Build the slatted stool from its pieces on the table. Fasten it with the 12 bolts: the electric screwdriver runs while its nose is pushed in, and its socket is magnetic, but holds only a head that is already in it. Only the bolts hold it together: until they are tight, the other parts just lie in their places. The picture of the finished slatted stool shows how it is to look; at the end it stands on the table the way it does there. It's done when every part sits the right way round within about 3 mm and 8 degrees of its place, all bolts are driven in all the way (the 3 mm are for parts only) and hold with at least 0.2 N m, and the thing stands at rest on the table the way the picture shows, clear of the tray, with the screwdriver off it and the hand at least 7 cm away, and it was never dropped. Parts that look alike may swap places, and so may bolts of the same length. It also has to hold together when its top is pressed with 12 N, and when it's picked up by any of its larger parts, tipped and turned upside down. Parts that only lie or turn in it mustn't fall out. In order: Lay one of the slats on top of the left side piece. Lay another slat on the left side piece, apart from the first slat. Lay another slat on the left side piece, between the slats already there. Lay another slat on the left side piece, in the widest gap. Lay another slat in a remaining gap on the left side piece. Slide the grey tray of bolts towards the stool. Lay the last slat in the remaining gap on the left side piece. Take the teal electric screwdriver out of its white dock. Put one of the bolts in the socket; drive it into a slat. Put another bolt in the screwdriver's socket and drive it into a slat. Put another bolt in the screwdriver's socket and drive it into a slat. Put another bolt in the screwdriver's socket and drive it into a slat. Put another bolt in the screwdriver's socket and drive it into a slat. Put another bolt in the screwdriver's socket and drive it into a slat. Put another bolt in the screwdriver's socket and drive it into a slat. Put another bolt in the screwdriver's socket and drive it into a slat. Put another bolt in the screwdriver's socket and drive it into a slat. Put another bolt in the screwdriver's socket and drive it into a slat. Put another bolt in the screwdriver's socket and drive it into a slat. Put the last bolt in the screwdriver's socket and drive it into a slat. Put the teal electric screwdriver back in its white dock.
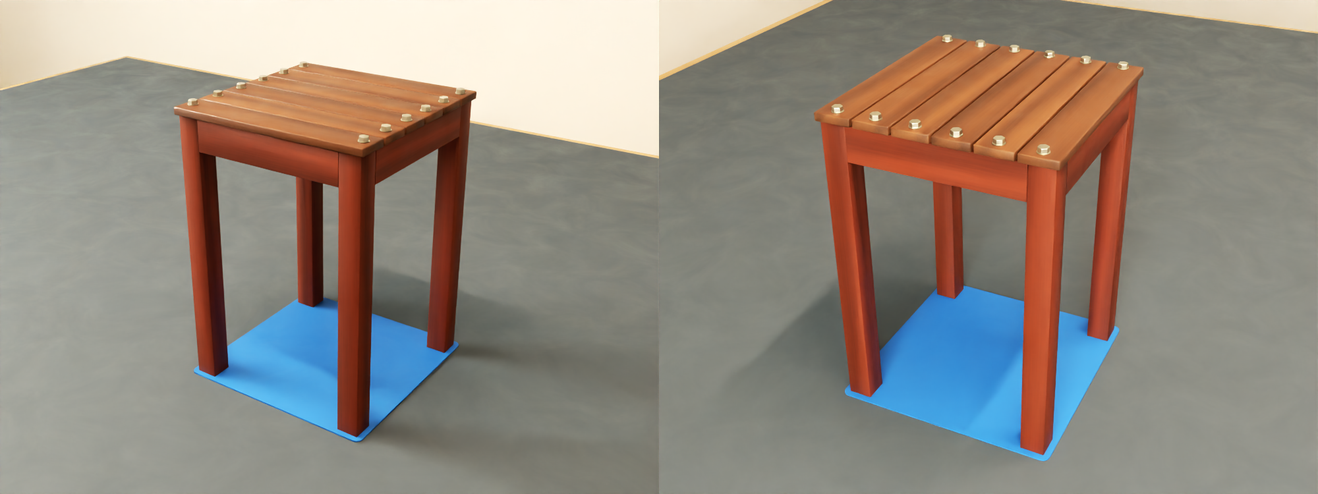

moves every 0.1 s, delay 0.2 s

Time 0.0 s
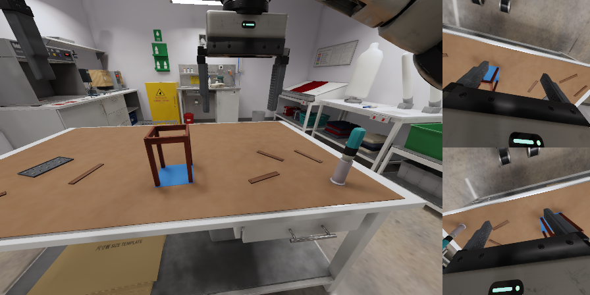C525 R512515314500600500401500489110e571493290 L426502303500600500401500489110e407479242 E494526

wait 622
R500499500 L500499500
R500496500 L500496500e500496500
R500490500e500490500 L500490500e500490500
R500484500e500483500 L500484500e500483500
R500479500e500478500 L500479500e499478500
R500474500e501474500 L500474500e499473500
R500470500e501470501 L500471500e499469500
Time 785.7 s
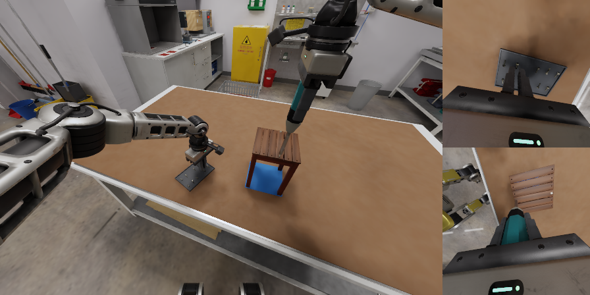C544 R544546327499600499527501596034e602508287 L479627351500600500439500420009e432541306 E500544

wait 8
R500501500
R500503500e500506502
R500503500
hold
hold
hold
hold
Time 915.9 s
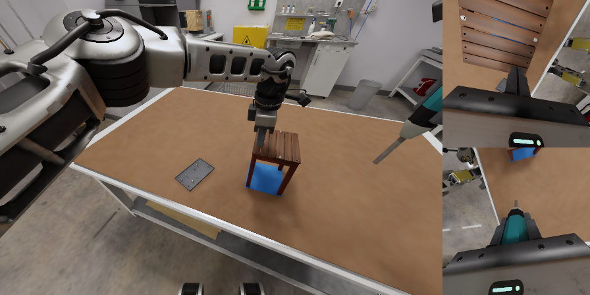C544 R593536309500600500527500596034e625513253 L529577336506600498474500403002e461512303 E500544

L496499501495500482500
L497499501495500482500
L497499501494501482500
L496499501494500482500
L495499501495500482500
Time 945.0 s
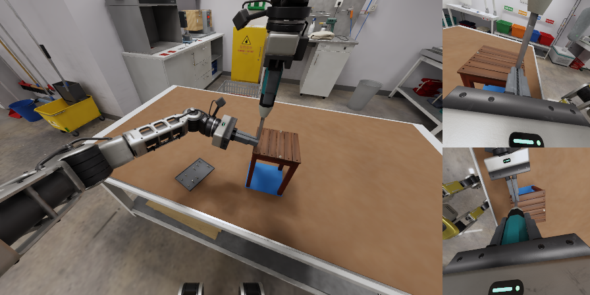C544 R528541336500600501527499596034e585496293 L528576336594519471471499404002e427560299 E500544

hold
hold
R500502500
R500499500
R500497499
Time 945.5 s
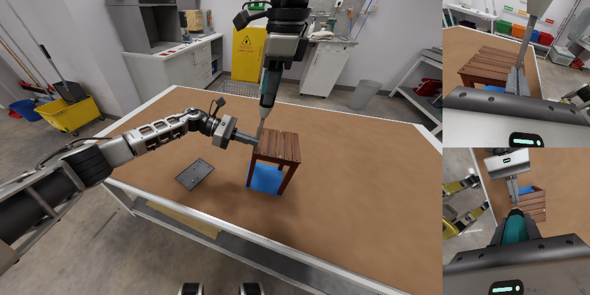C544 R528541336500600501527499596034e585496293 L528576336594518471471500404002e428560299 E500544

R500498499
hold
hold
hold
hold
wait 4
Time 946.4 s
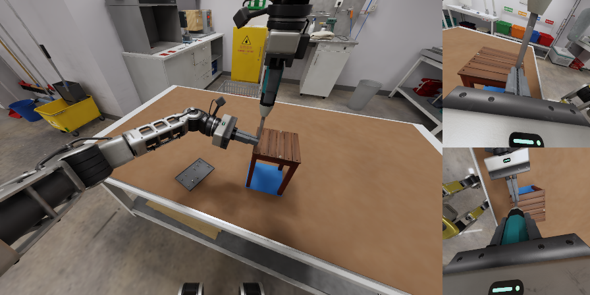C544 R528540336500600501527499596034e585496292 L528575336594518471471500404002e428560299 E500544

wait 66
L500500500500500500514
L500500500500500500506
hold
hold
hold
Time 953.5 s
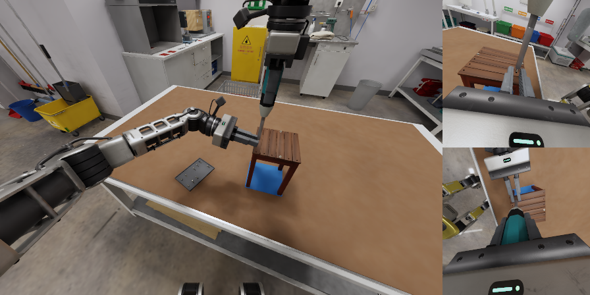C544 R528540336501600501527499596034e585496292 L528575336594518471471500404007e428560299 E500544

R499498500
R499497500
R500495500
R500492500
R500490500
R500491500
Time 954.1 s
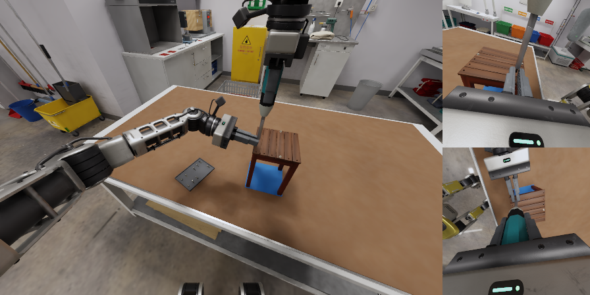C544 R528539336500600501527499596034e585495292 L528575336594518471471500404005e428560299 E500544

R503492497
R508494494
R514497489
R519500485499500500500
R519505484
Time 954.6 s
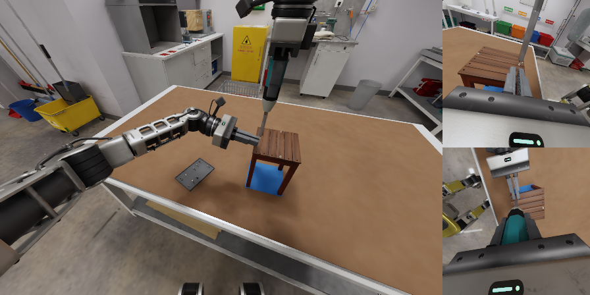C544 R530536334500600501527499596034e588494290 L528575336594518471471500404005e428560299 E500544

R517509485
R511511490
R506510495
R502506498
hold
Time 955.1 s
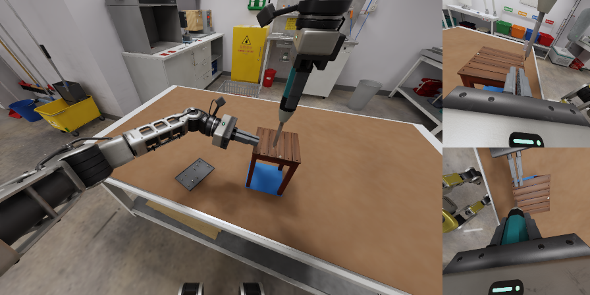C544 R538540327500600500527500596034e597497286 L528575336594518471471500404005e428560299 E500544

hold
hold
hold
hold
hold
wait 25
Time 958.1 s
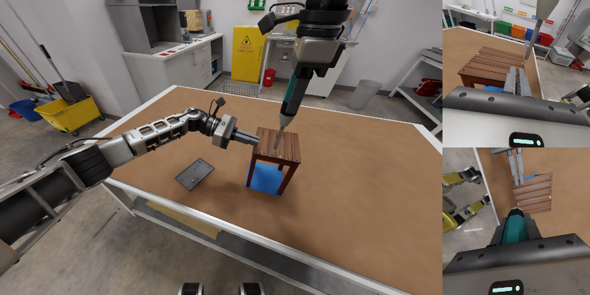C544 R539541327500600500527500596034e597498286 L528575336594518471471500404005e428560299 E500544

hold
hold
hold
hold
hold
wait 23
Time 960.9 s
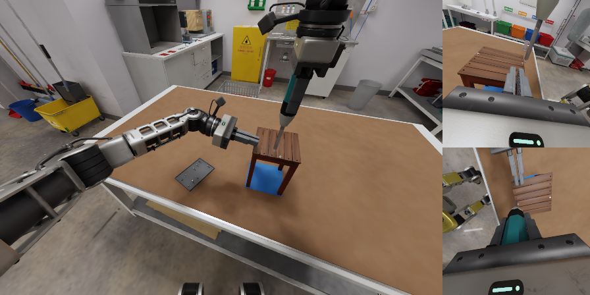C544 R539541327500600500527500596034e597498286 L528575336594518471471500404005e428560299 E500544

hold
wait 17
R500500500
L498499500
R500501500 L495498501
R499502500 L492496502
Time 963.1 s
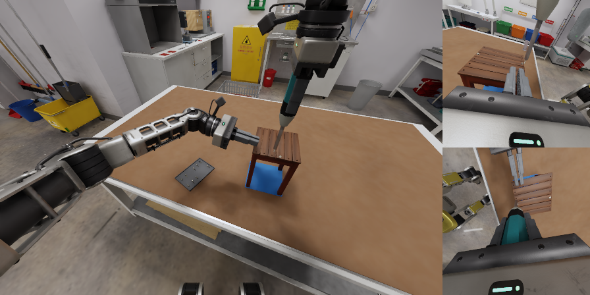C544 R539541327500600500527500596034e597498286 L528575336594518471471500404005e427560299 E500544

R499503500 L490496503
R499504500 L487497503
R499503500e500498499 L485500503502501502500
R500502500 L484505502504502505500
R500501500 L483510500505504508500
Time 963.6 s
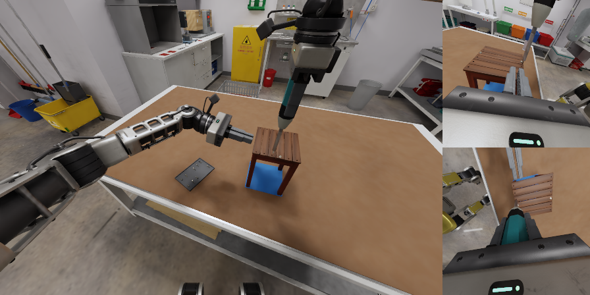C544 R538544327500600500527500596034e597498286 L522574338594519471470500405005e424559299 E500544

L482516498507505511500
R500500500 L481520498509505513503
L480521498510506514500e493484503
L479521498510506515500
L477522499509506515500
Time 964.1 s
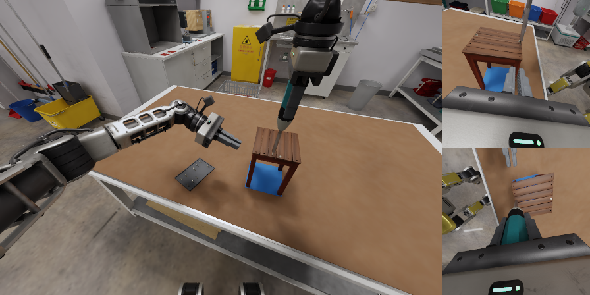C544 R538545327500600500527500596034e597498286 L512583337585542467461507408007e420553300 E500544

L477523498509506514500
L478522499509506514500
L479522499510506515500
L479522499510506515500
L478521499510506514505
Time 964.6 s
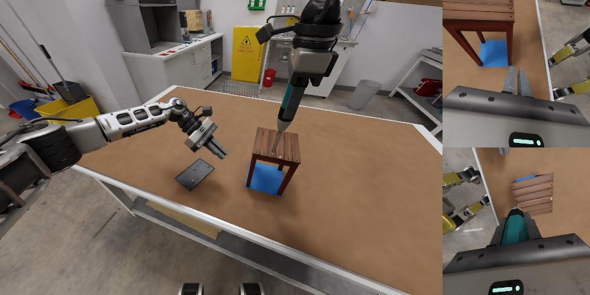C544 R538545327500600500527500596034e597498286 L499596336564571469448510415007e417547300 E500544

L477521500509506514500
L477520500509506515500
L477520499509506515500
L478520499510506514500
L479520500510506514500
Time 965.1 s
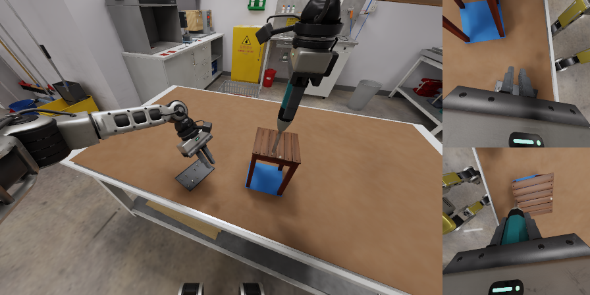C544 R538545327500600500527500596034e597498286 L488606336542588477437509423012e414543300 E500544

L479520501510506514503
L478519501509506515500
L477518500509506514495e501491502
L478517500509505513500
L481515500508505512500
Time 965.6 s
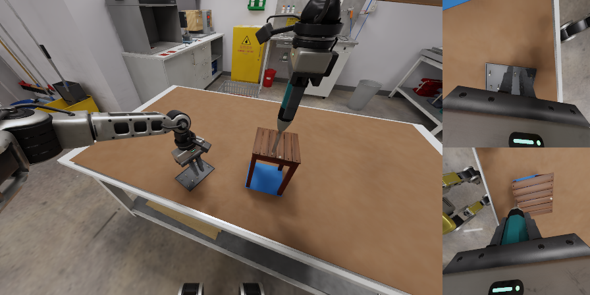C544 R538545328500600500527500596034e597498286 L476617336515598490427504432010e414539301 E500544

L485512500506504510500
L490508500504503507500
L495504500502501503500
L499501500501500501500
hold
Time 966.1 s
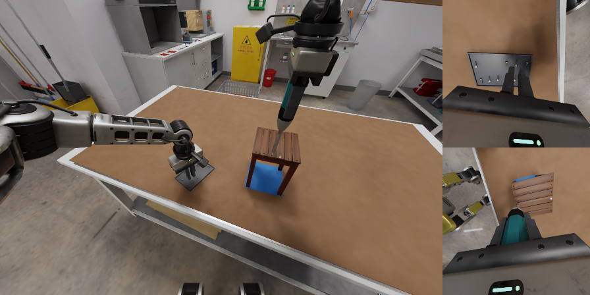C544 R538545327500600500527500596034e597498286 L469623337500600500423500436010e414538301 E500544

hold
hold
hold
hold
hold
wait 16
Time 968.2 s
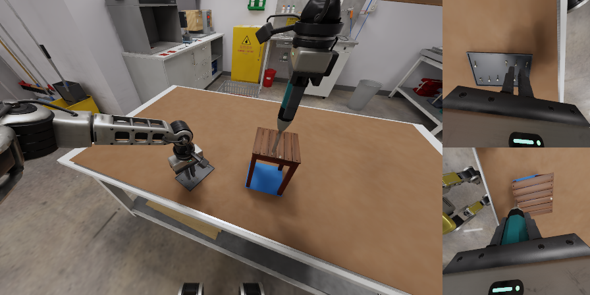C544 R538545327500600500527500596034e597498286 L469623337500600500423500436010e414538301 E500544

hold
hold
hold
hold
hold
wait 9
